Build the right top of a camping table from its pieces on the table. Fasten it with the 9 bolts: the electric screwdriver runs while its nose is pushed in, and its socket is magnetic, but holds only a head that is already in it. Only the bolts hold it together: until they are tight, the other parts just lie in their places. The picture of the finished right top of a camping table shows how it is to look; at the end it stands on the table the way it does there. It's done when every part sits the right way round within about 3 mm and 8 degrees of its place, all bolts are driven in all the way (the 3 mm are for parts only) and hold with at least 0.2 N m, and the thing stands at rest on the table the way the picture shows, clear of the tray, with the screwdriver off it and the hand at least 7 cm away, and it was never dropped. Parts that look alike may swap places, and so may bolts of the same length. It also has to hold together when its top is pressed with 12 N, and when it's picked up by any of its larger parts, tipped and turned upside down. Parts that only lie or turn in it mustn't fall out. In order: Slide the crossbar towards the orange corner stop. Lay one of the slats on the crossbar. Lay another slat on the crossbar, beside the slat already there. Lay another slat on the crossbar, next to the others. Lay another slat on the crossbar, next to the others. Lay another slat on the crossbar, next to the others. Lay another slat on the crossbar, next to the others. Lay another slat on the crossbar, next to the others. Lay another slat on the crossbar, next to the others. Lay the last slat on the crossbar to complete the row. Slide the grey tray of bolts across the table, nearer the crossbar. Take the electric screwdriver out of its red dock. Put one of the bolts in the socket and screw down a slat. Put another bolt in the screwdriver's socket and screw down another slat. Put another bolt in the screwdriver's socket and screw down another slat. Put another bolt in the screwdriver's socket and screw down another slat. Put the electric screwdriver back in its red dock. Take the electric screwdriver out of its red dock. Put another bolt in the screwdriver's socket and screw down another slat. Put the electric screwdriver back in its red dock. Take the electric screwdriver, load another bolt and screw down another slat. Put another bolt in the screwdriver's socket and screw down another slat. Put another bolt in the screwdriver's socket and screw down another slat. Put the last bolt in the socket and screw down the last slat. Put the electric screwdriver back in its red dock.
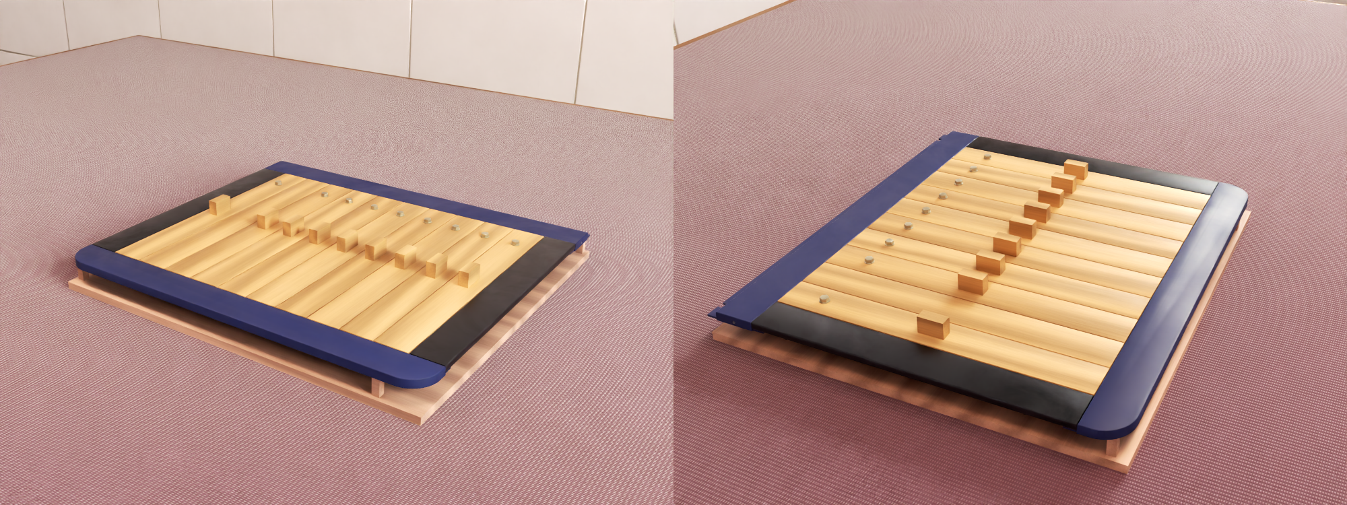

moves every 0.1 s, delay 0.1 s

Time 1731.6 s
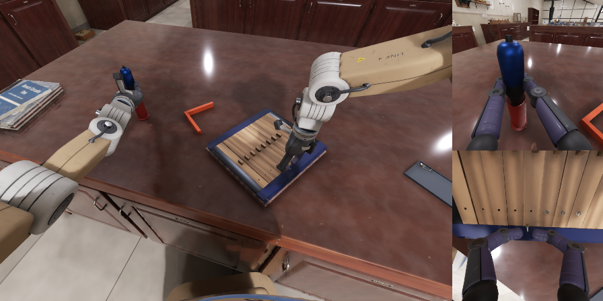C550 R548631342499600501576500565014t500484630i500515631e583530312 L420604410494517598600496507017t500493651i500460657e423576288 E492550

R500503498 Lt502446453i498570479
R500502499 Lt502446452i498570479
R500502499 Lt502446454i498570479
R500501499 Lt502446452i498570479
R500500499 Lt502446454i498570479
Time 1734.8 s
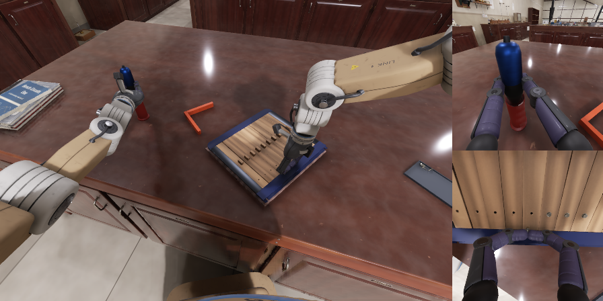C550 R548634342500600502576498565000t500493628i500507628e582532313 L421604411494517598600496507021t500491650i500453656e423576288 E492550

Ri500497499 Lt500461473i500547497
Rt500502500 Lt500465477i500547498
Lt500468479i500549499
R499499499i500496499 Lt500471481
R499497499t500502500 Lt500467477i500558497
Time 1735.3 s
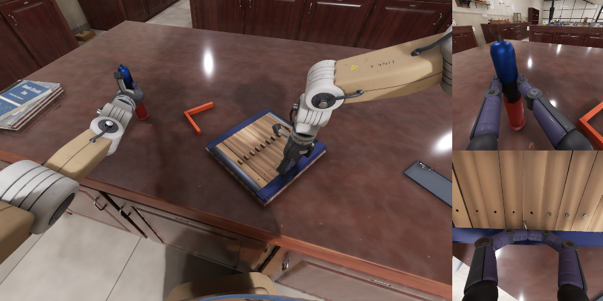C550 R548634342500600502576499565000t500494628i500506628e581532314 L421604411494517598600495507025t500486648i500444655e423576289 E492550

Lt500465475i500563496
R499500499i500496498 Lt500462470i500567493
R500500499t500503499i500496498 Lt500461469i500571491
R499498499 L499497497t500457464i500576488
Lt500456462i500575489
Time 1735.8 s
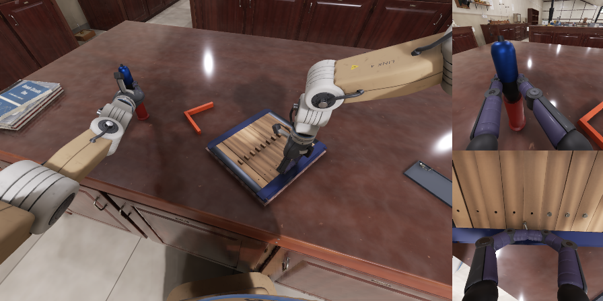C550 R548634342500600502576499565000t500495628i500505628e581532313 L421604411494517598600496507024t500487648i500446655e423576289 E492550

Lt500455459i500581485
Ri500495498 Lt500455460i500579486
Lt500454457i500578486
Lt500455459i500580484
Rt500502499i500496498 Lt500453455i500582484
Rt500499500i500499499 Lt500453457i500583481
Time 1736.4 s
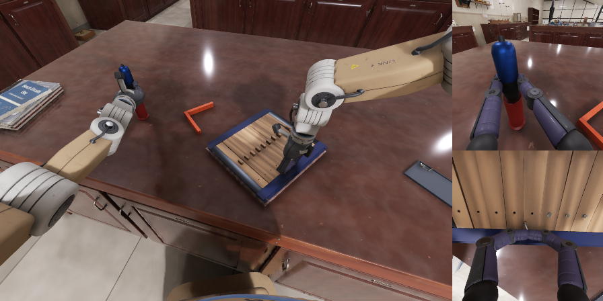C550 R548634342500600502576499565000t500495629i500505629e582532313 L421604410494517598600496507024t500487648i500447655e423577288 E492550

R500500499t500496501i500503501 Lt500452453i500581483
Rt500494501i500505501 Lt500452455i500583480
Ri500505502 Lt500451452i500583481
Rt500495502 Lt500452453i500581483
Rt500503502i500497502 Lt500451452
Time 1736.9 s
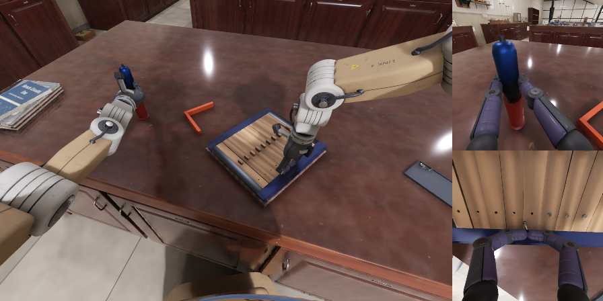C550 R548634342500600502576499565000t500491628i500508629e582532313 L421604410494517598600496507023t500488648i500448656e423577288 E492550

Lt500451453i500583480
Rt500504501i500496501 Lt500451451i500583481
Rt500500499i500499500 Lt500451453i500581483
Rt500502498i500495497 L499498498t500451451i500583480
R500500498t500504498i500493496 Lt500451452i500583481
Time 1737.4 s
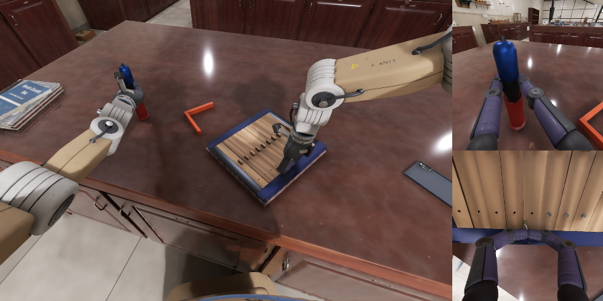C550 R548634342500600502576498565000t500493630i500506630e582532313 L421603411494517598600496507024t500487648i500447655e423577288 E492550

R500499498 Lt500451451i500581483
Lt500451452i500583480
Lt500451451i500583481
Lt500451452i500581483
Lt500451451i500583480
Re502509501 Lt500451452i500583481
Rt500508495i500487492 Lt500451451i500581483e503495503
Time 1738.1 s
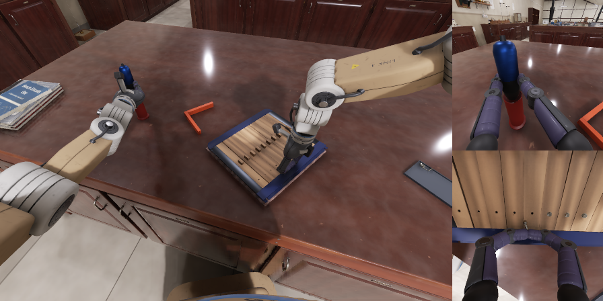C550 R548634342500600502576498565000t500494629i500505630e582533313 L421604411494517598600496507024t500487648i500447655e423576288 E492550

Rt500513490i500479484 Lt500451452i500583480
Rt500515488i500477481 Lt500451451i500583481
Rt500515489 Lt500451452i500581483
R500498499i500477481 Lt500451451i500583480
Lt500452452i500583481
Ri500476481 Lt500451451i500581483
R499498499 Lt500452452i500583480
Lt500451451i500583481
